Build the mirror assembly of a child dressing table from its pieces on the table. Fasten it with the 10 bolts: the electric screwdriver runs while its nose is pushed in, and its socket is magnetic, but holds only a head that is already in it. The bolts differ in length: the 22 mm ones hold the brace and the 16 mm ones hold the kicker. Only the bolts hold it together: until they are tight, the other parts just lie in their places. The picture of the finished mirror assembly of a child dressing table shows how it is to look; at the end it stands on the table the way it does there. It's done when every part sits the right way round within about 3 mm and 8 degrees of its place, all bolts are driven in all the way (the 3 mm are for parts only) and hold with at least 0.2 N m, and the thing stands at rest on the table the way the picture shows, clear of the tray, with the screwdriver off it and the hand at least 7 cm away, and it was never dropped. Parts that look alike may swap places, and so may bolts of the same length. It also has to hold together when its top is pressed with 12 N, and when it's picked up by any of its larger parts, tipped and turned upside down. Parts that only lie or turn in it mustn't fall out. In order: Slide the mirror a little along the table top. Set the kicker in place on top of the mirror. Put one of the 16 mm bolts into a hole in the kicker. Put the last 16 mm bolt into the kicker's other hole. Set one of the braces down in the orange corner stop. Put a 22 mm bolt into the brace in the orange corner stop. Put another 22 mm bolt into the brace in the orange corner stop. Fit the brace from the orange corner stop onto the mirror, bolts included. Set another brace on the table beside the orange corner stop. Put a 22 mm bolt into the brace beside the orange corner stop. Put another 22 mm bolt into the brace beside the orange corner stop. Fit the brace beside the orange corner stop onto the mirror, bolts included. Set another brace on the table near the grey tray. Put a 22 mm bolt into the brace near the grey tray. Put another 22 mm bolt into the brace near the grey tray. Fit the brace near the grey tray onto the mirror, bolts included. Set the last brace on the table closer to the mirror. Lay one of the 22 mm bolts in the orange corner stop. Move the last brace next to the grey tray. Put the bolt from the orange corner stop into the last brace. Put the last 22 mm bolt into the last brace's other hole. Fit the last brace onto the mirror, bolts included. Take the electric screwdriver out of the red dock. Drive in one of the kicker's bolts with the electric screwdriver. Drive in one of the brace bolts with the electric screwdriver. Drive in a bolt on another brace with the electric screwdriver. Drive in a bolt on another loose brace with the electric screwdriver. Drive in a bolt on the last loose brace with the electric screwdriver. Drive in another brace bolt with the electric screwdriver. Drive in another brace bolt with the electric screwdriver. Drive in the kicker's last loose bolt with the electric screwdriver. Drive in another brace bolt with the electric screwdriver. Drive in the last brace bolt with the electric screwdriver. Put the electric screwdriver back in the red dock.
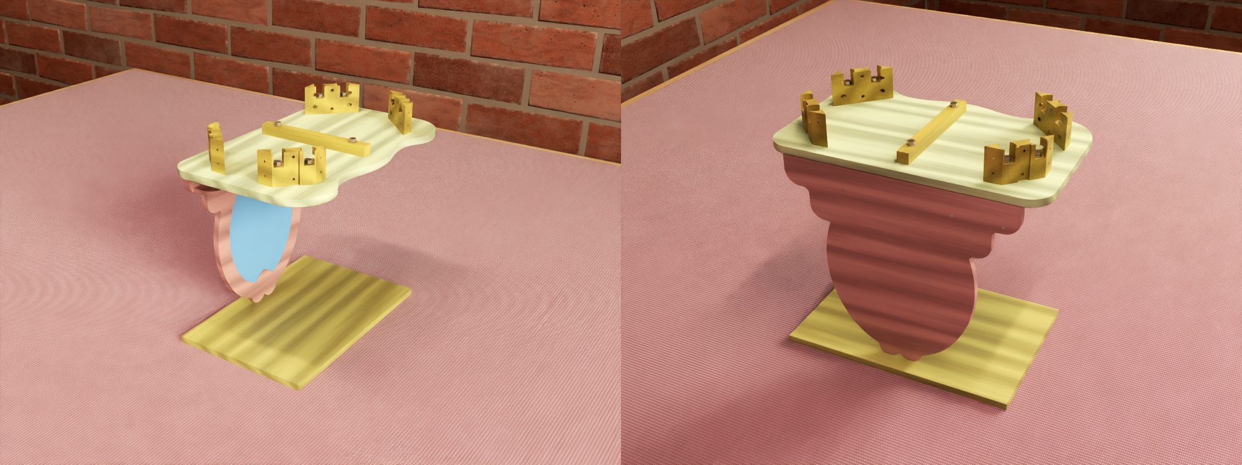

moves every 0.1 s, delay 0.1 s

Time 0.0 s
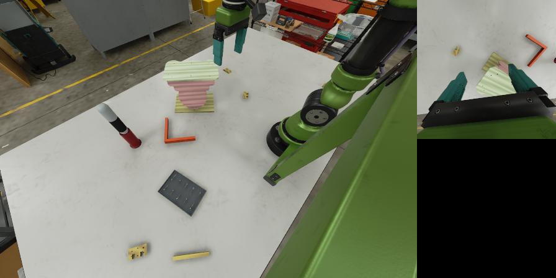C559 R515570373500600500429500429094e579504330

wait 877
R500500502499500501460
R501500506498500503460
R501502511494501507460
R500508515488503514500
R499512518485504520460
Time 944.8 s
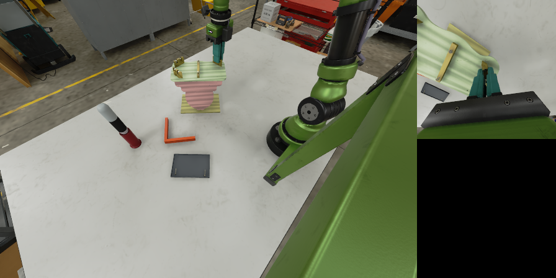C559 R509587399500600500568500573009e568510353

hold
hold
hold
hold
hold
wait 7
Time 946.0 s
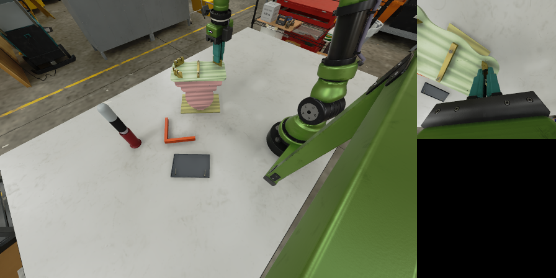C559 R509587399500600500568500573009e568510353

hold
hold
hold
hold
hold
hold
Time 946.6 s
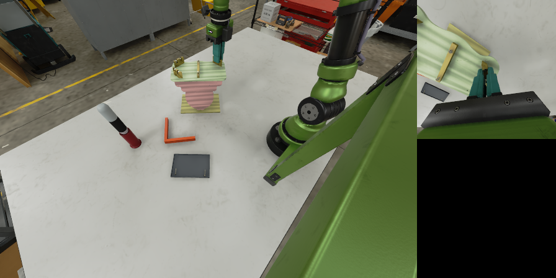C559 R509587399500600500568500573009e568510353

hold
R501500500
hold
R501500501
hold
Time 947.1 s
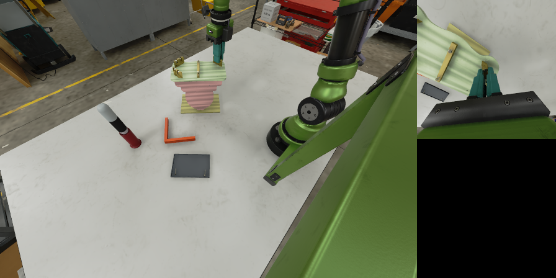C559 R509587399500600500568500573009e568510353

hold
hold
hold
hold
hold
hold
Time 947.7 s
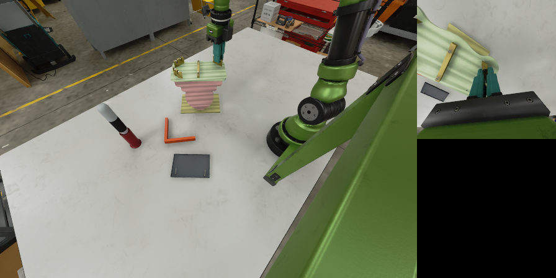C559 R509587399500600500568500573009e568510353

hold
hold
hold
hold
hold
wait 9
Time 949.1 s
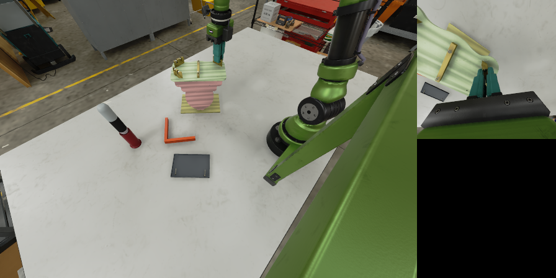C559 R509587399500600500568500573009e568510353

hold
hold
hold
hold
hold
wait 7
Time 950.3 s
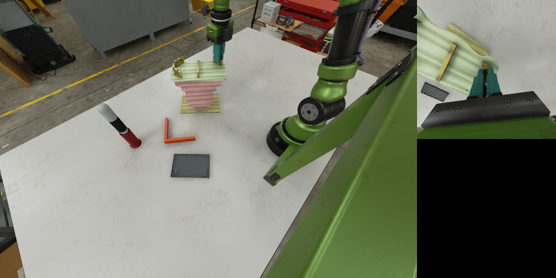C559 R509587399500600500568500573009e568510353

hold
hold
hold
hold
hold
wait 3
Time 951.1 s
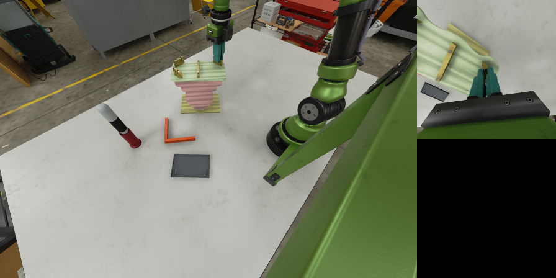C559 R509587399500600500568500573009e568510353

hold
hold
hold
hold
hold
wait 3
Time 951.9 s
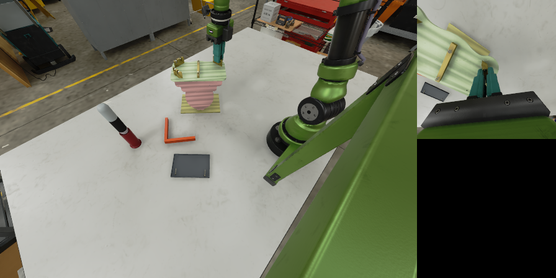C559 R509587399500600500568500573009e568510353

hold
hold
hold
hold
hold
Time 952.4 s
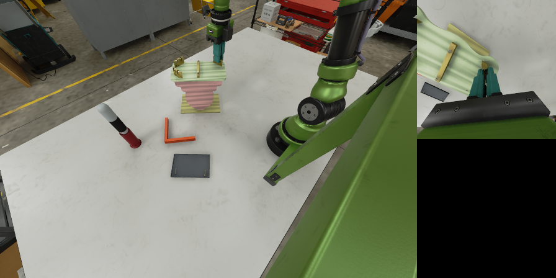C559 R509587399500600500568500573009e568510353

hold
hold
hold
hold
R499500499
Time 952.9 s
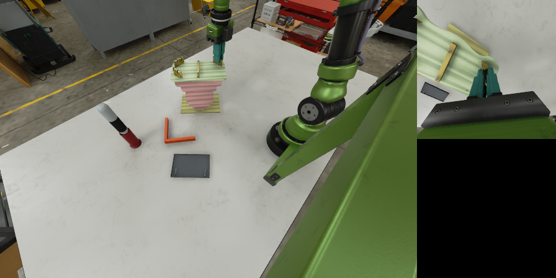C559 R509587399500600500568500573009e568510353

hold
hold
hold
hold
hold
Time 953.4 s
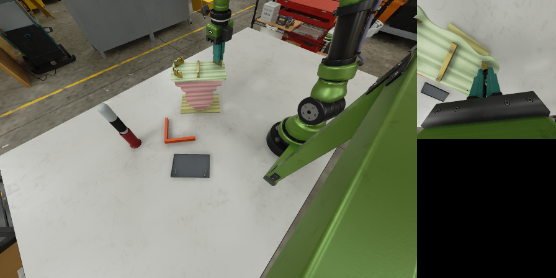C559 R509587399500600500568500573009e568510353

hold
hold
hold
hold
hold
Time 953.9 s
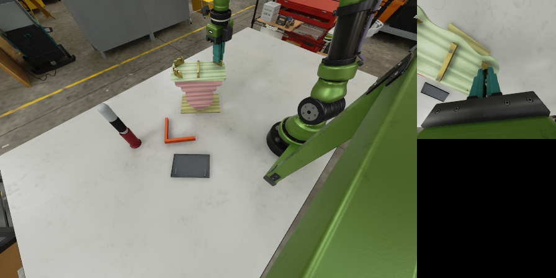C559 R509587399500600500568500573009e568510353

hold
hold
hold
hold
hold
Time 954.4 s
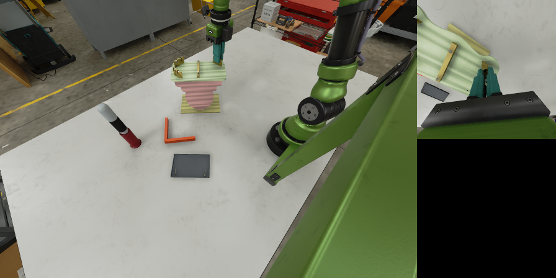C559 R509587399500600500568500573009e568510353

hold
hold
hold
hold
hold
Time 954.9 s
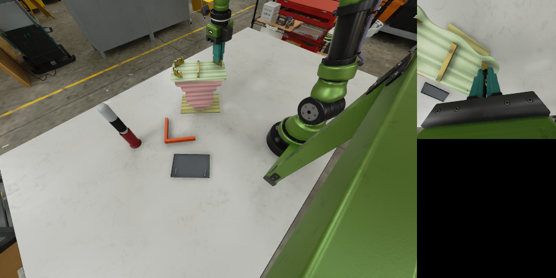C559 R509587399500600500568500573009e568510353

hold
hold
hold
hold
hold
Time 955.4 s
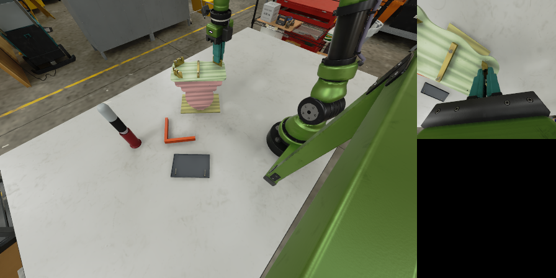C559 R509587399500600500568500573009e568510353

hold
hold
hold
hold
hold
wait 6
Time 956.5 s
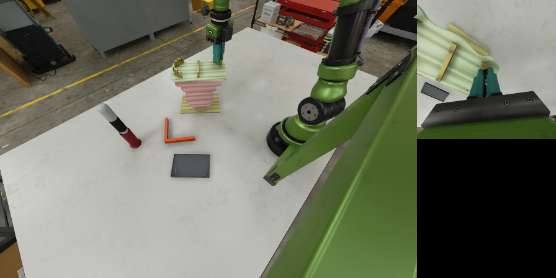C559 R509587399500600500568500573009e568510353

hold
hold
hold
hold
hold
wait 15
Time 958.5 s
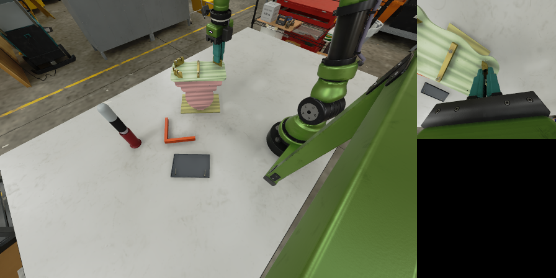C559 R509587399500600500568500573009e568510353

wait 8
R500500500500500500514
R500500500500500500509
hold
hold
hold
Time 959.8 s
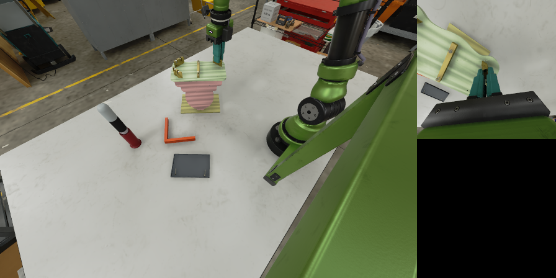C559 R509587399500600500568500573012e568510353

hold
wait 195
R500499500
R500494500
R501488500500500500506
R505485501
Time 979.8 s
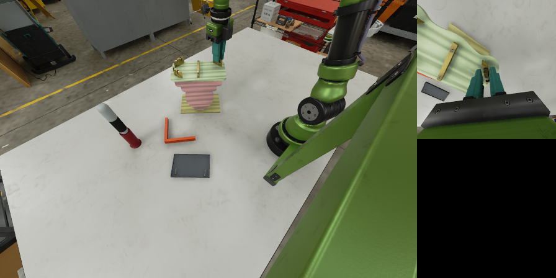C559 R509585399500600500568500573018e568510353

R513484502
R525488504500498500500
R536493504500496500500
R544499505500494500500
R549503505500493500500
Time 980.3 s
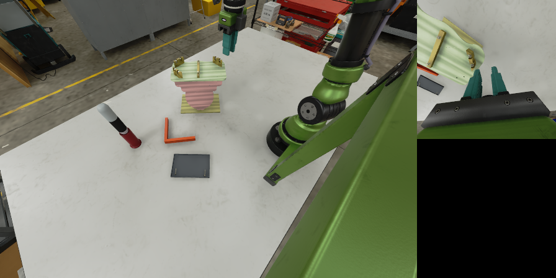C559 R521579400500600500565500576024e573507347

R551507506500492500500
R551509506500492499500
R551510506500493499500
R551511506500493500500
R550511506500492500500
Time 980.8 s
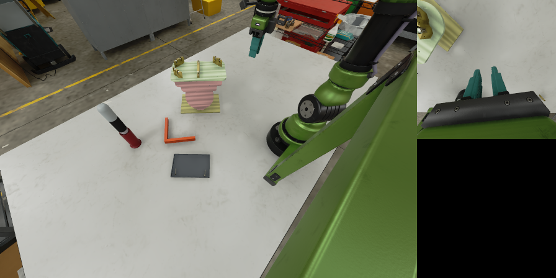C559 R549583404500600500554500584024e580504336

R549511507500492499500
R549511507500493499500
R550511507500493500500
R550512506500493500500
R551513505500492499500
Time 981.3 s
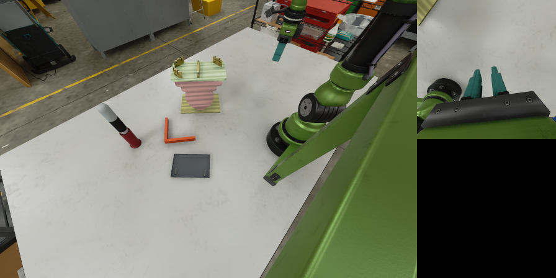C559 R576590407500600500542500591024e583504335

R552514505500492499500
R552514506500493500500
R551515506500493500500
R550515506500492499500e506504521
R549516506500492499500
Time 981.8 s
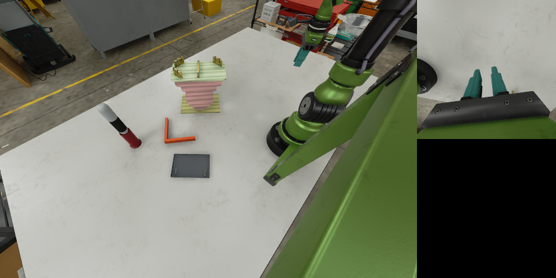C559 R604597410500600500529500596024e586505342

R547516506500493500500e506507525
R548516505501493500500
R548515506501492500500e507511530
R550515506500493499500e506515534
R549516507500492499500e508519536
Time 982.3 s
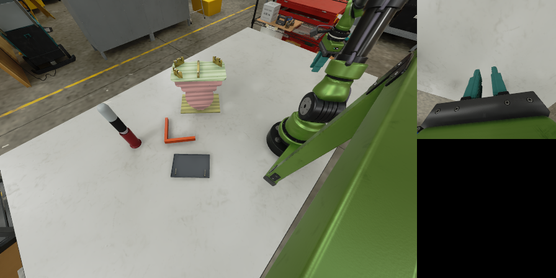C559 R630606413499600500515500599024e591510356

R550518506501492500500e512522536
R549519505501493500500e514526536
R546520505500493499500e515529535
R542520506500493499500e516531532
R536519506501494500500e515530527
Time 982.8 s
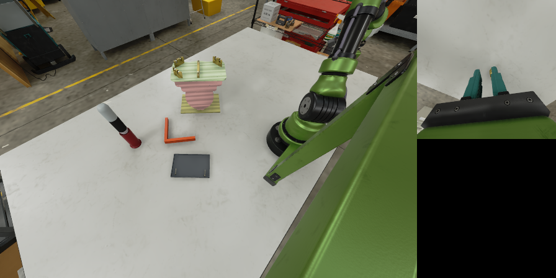C559 R656616416500600499501501600024e597523376

R528518505501496500500e513527522
R518518502e507522517
R510517501
R504514500e500512509
R501510500
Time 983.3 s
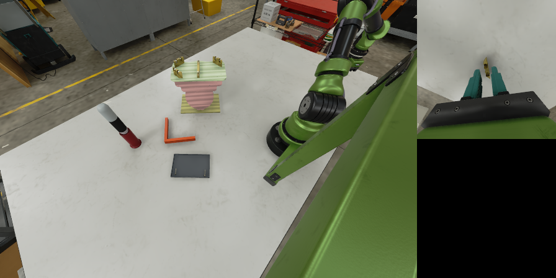C559 R667626418500600500496500600024e603536387

R500506500
hold
hold
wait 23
R499502500
R499506500e497506505
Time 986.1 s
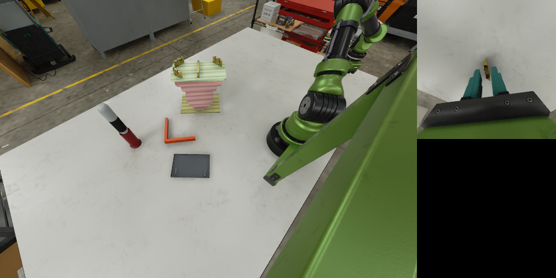C559 R667628418500600500496500600024e603538388

R499509500
R500509500e497509507
R500507500
hold
R500501500
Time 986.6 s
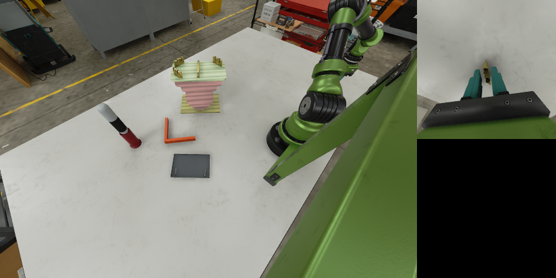C559 R667631418500600500496500600024e602541391

R500500500500500500494
hold
hold
hold
R500500500500500500494
hold
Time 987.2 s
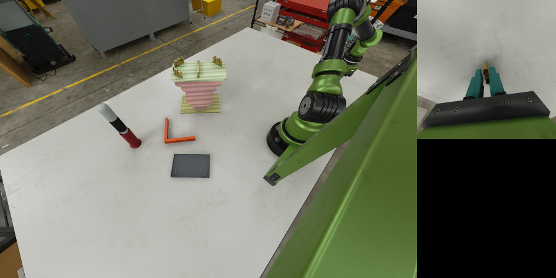C559 R667632418500600500496500600018e602541391

R500500500500500500496
hold
R500500500500500500497
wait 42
R500498500
R500493500
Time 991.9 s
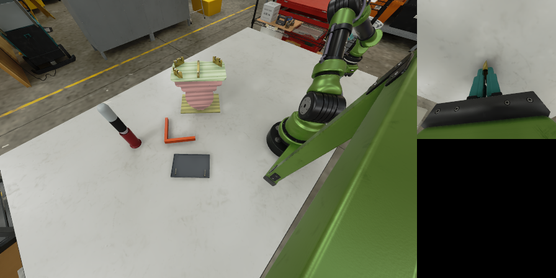C559 R667632418500600500496500600009e602541391

R500488501
R497487501500498500500
R492489502501495500500
R482494505502490501500
R471499508503485501500
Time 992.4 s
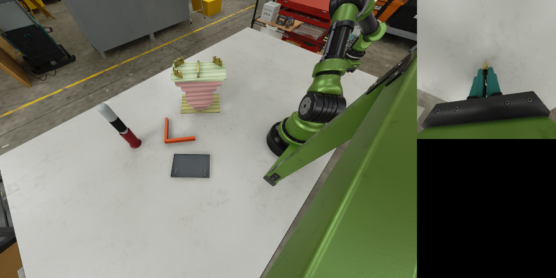C559 R664626418500600501491499600009e600538389

R459500508503481501500
R451499506502479502500
R448498502502479502500
R448498498502480502500
R448498495501481503500e477482483
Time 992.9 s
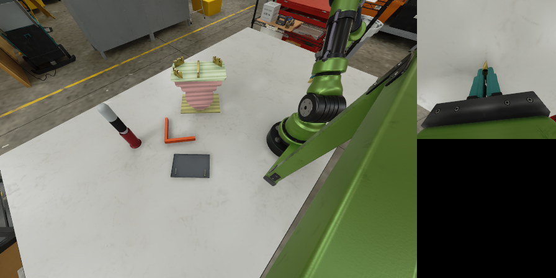C559 R640626421496600506456493590009e589528383

R448498493500482503500
R449498489500483503500
R448497486500483503500
R449496483499484503500
R450496480498485503500
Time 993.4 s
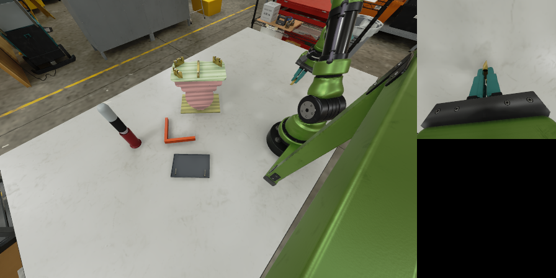C559 R612624416489599504430490570009e578518372

R453497477498486503500
R455497474498486503500
R456497473497486503500
R455498472496487503500
R457499469496488502500
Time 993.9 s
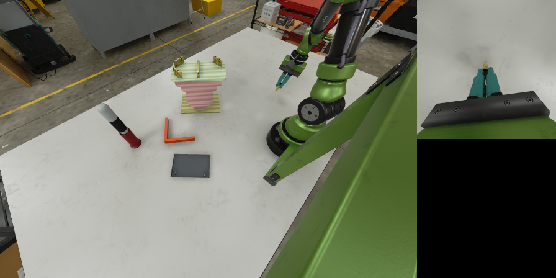C559 R587623402484599497414488550009e574510357

R459498467496489501500
R461498465496489500500
R463499463496490500500
R465499462496492498500
R466499461496493496500
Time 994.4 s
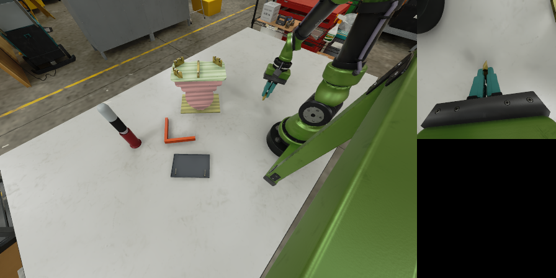C559 R566622383486598487406491532009e575506343

R466500462497496494500
R466501464499499493500
R464501468502504492500
R460500472504509491500
R457500475506513493500
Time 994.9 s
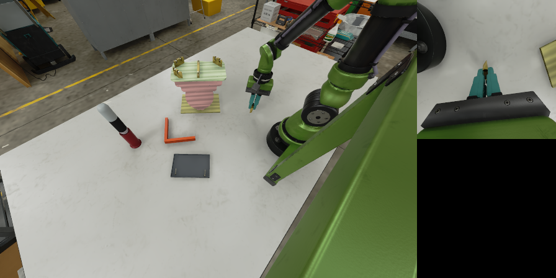C559 R547622364500599486405504531009e577504334

R455501476507515496500
R454502476507516498500
R456504476506516500500
R460504477504515502500
R465504478503513503500
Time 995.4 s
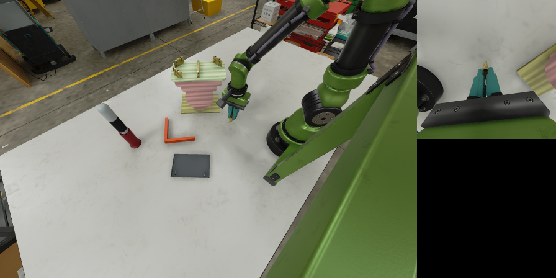C559 R523623351504600498417504555009e567506332

R472505481502511503500
R479506485500508502500
R487509491500505502500
R494512496
R499513499500501500500
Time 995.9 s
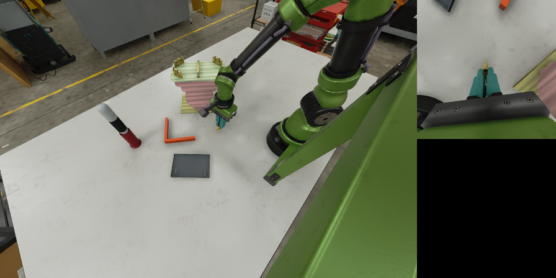C559 R512627343500600500426500567009e558508329

R500510500
R500505500
hold
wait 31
R500501500
R499502500
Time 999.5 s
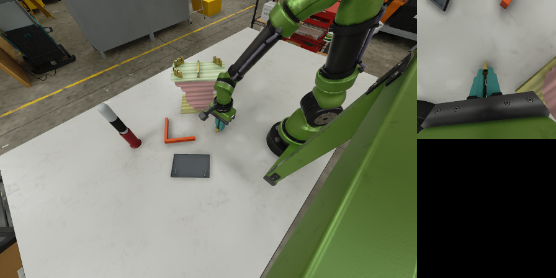C559 R512631343500600500426500568009e554509330

R499503500
hold
R500501500
R500501500500500500510
hold
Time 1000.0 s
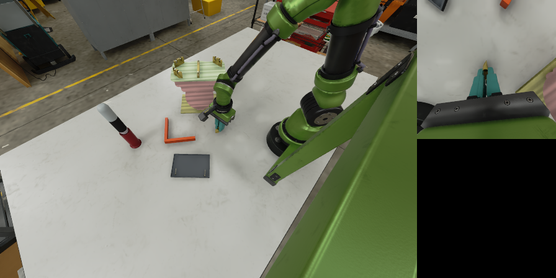C559 R511632343500600500426500568009e553510330

hold
hold
hold
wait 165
R500496501
R500491501500500500492
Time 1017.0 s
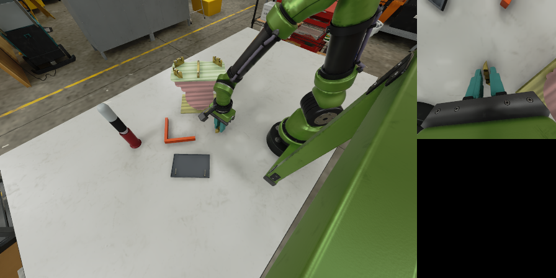C559 R511632343500600500426500568019e553510330

R498486498499499501500
R495482493497498501500
R487481484493494502500
R477484473488489504500
R470488465484486506500
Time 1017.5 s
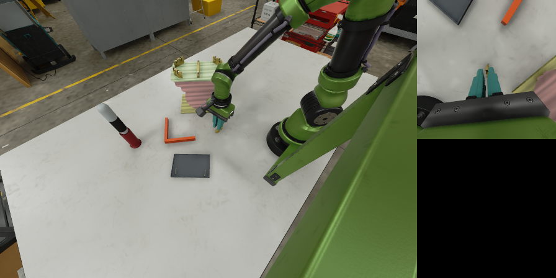C559 R507623338498600493422503563011e559508330

R466491461481484507500
R465493458481483507500e477509506
R465494457481483507500
R465496456480484507500
R465500457480484507500
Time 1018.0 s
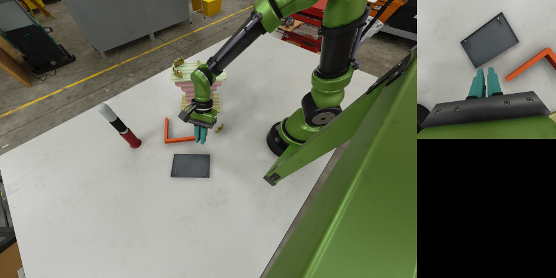C559 R489619316494591459406509534011e550512333

R466504458480483507500
R468506458481484507500
R471508462482485507500
R474511467483486506500
R480514476487490504500
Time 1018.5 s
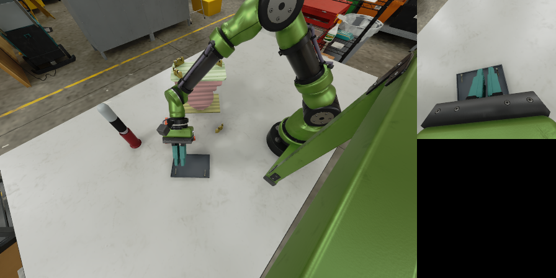C559 R472621294501571429400504502011e531526340

R487518484493494503500
R494518492497497502500
R498514497
R499509500
hold
